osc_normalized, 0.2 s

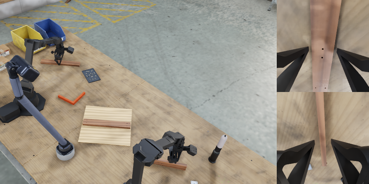R 361 -478 73, 0 0 -100, 86 52 0, 36. L 479 692 18, 0 0 -100, 75 66 0, 62. Camera -453 -778 1339, 59 43 -69, 66 -74 10

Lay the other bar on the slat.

[-0.002, -0.002, -0.001, 0.000, 0.000, 0.000, -0.09, -0.003, 0.002, -0.006, -0.005, 0.002, 0.001, -0.36]
